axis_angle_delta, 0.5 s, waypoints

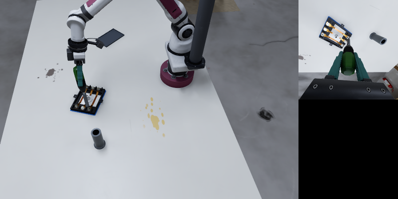R 448 138 943, 17 23 -96, -17 97 20, 34. Camera 275 837 1661, -10 -61 -78, -99 15 1

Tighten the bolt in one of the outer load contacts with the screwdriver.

position: 0.0 0.0 -0.7; rotation: 0.09 -0.42 -0.90 0.2; gripper: 0.0
